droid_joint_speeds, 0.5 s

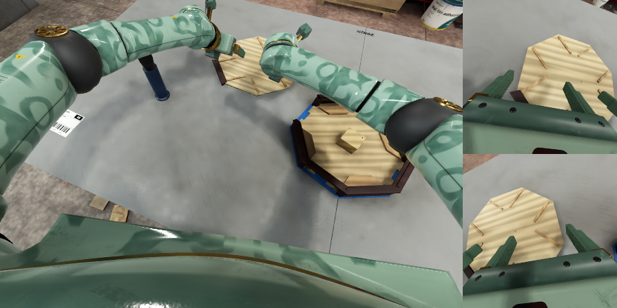R joints 77 11 -79 69 48 -89 -67, 699 -84 48, 67 -18 -72, -34 -94 -8, 100. L joints 88 16 -95 50 80 -36 -144, 768 103 48, 63 -29 -72, -34 -94 8, 100. Torso joints 239. Base. Camera 170 8 491, 43 6 -90, 14 -99 0

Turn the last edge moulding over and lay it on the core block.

[-0.05, -0.03, -0.04, -0.09, -0.09, 0.12, -0.01, 0.09, -0.08, -0.05, 0.01, -0.11, -0.01, 0.10, -0.09, 0.09, 0.000, 0.000, 0.000, 0.000]
